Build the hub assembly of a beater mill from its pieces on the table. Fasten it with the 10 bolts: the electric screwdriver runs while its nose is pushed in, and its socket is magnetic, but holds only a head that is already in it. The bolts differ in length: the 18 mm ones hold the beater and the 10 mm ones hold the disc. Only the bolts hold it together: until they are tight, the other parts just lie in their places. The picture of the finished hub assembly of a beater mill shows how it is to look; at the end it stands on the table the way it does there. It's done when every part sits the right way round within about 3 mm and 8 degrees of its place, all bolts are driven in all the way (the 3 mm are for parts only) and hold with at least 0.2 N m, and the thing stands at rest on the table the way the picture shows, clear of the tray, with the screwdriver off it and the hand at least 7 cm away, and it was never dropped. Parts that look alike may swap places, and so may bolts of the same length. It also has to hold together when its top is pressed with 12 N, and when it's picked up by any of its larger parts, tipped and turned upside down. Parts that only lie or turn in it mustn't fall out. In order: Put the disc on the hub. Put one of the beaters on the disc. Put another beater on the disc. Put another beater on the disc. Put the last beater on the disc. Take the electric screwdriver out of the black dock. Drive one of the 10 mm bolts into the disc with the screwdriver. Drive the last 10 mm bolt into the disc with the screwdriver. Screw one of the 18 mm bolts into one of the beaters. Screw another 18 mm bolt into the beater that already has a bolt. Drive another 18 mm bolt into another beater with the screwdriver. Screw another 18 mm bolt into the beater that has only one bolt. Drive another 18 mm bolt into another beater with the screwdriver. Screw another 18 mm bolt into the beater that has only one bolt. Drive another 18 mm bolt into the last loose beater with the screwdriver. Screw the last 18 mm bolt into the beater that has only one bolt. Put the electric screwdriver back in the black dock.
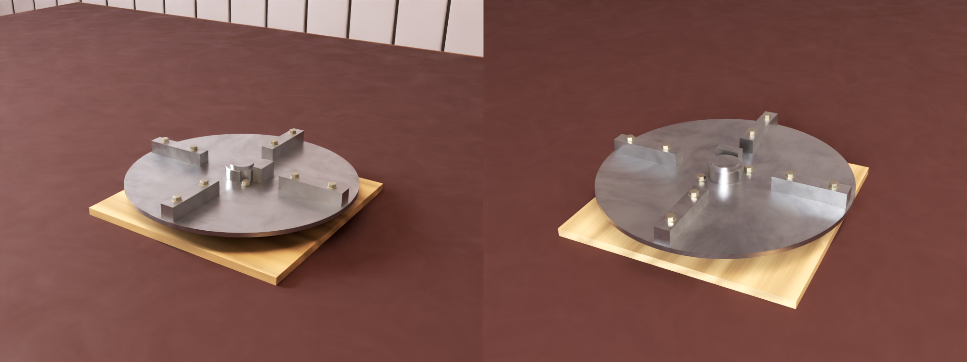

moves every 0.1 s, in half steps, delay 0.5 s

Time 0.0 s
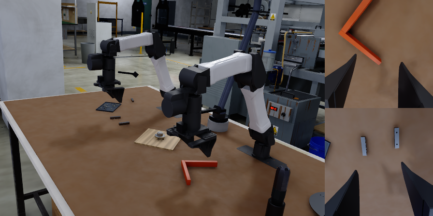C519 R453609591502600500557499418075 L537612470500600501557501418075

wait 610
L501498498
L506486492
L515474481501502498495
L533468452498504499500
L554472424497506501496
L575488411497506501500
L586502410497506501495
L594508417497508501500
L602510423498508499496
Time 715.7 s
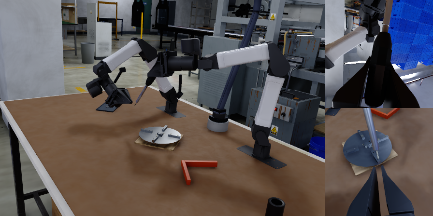C519 R471602566560546434434482428011 L492562558412507547452494412028

hold
hold
hold
hold
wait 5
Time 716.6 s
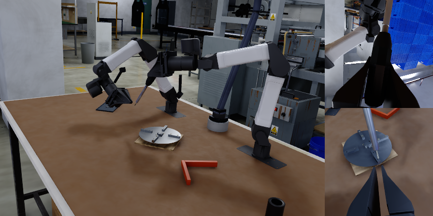C519 R471602566560546434434482428011 L492562558412507547452494412028

hold
hold
hold
hold
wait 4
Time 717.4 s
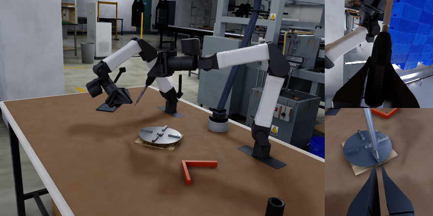C519 R471602566560546434434482428011 L492562558412507547452494412028

hold
hold
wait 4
R491506509502500501500 L502440505505500516500
R482512522501498507500 L498440508504500509500
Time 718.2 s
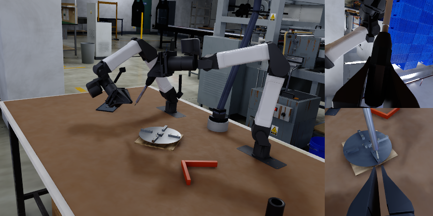C519 R471602566560546434433482428011 L492562558412507547452494412028

R471520546503494520500 L493446512501496494500
R465534574503486540500 L485462519495492475500
R460548596506480557500 L484486521489490458500
R456554608508476566500 L498508517483488448500
R451550612512474567504 L516522513480488444500
R452546615514474562500 L529530513478490452500
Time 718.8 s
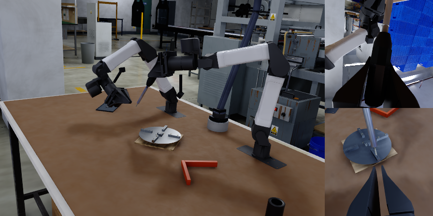C519 R469603569558549435435479427011 L493563558412513546453496412028

R451544617517474557500 L530528516482492466500
R451540621522474552500 L518518517
R449534625524474549500 L505506516
R452526628526474545500 L494498515
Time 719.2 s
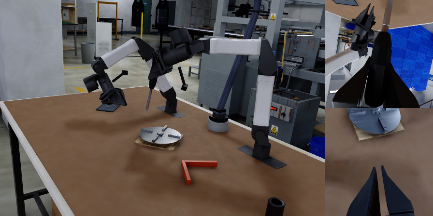C519 R462612586546569444455464418014 L493569561421548537458501409028

R455520628528474540503 L493500512
R458514625532476538500 L497492510
R460508626534476534496 L494482511
R463504630536476530500
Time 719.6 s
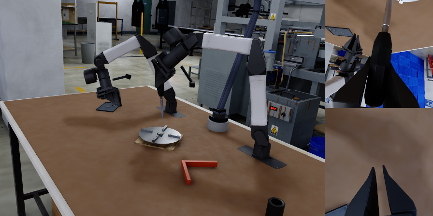C519 R454620606529587460480464409015 L499577562431566529461500408028

R465506629534478525500
R473518619533482520500
R483532595526486514500
R495544561517492507500
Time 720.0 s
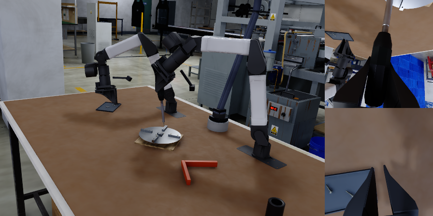C519 R446623627514597479500479402016 L500582563432568528461499408028

R502540530508496502500
R502528513503498499500
R503518506
hold
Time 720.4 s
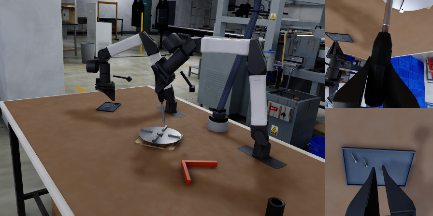C519 R442627646504600499513499401014 L500583563432568528461499408028

hold
hold
hold
hold
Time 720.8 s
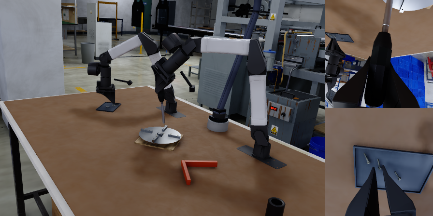C519 R441631649501600502515502401014 L500583563432568528461499408028

hold
hold
hold
L490462506508498515500
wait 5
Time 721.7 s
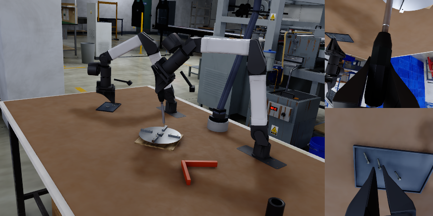C519 R441631650501600502515502401014 L500583563432568529461500408028

hold
hold
hold
hold
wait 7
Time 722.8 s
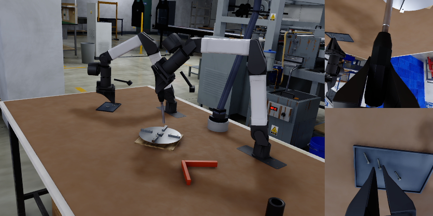C519 R441631650501600502515502401014 L500583563432567529461500408028

hold
hold
hold
hold
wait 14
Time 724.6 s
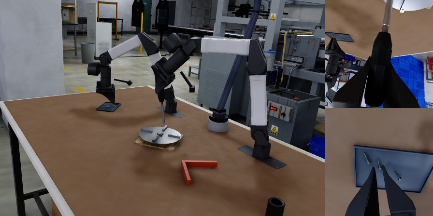C519 R441631650501600502515502401014 L500583563432567529461500408028

hold
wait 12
L490460506
hold
hold
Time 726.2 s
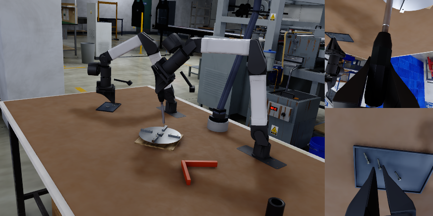C519 R441631650501600502515502401014 L500583563432567529461500408028

hold
hold
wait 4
R507512504500500496495
R507516499500498496500 L489466508506500514500
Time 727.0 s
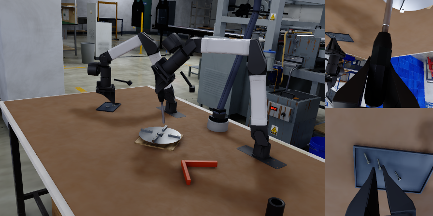C519 R441631650502600502515502401014 L500583563432567529461500408028

R509522491497494496500 L488472510
R507526490497494496500 L488474510
R504526493 L491472509505502512500
R503522495 L491470509
R505520496 L493472510
R506518494
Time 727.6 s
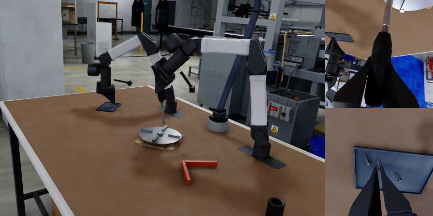C519 R442632649502600502516501401007 L499584563432567529461500408028

L493474510
L494474508
R506514494497496496500 L492474507
L491472509
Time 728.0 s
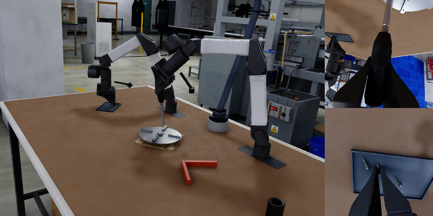C519 R442635649502600501517501401007 L499584564432567529461500408028

hold
L494470508
hold
hold
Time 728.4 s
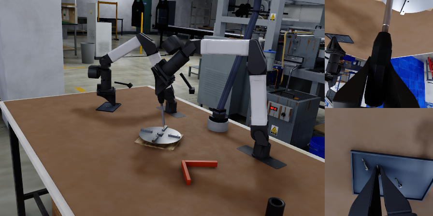C519 R442635649502600501517501401007 L499585564432567529461500408028

hold
hold
hold
hold
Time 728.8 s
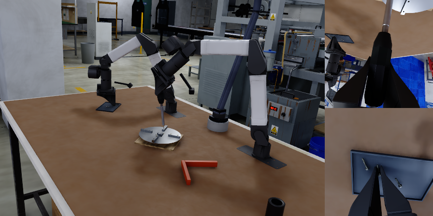C519 R442635649502600501518501402007 L499586564432567529461500408028

hold
hold
hold
hold
hold
hold
hold
hold
L492468507
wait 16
R506514494497498496493 L496468503508500515500
L503470495511498517500
L514468491513498523500
L522464493513498527500
L525466495513500527500
L521472495512500524500
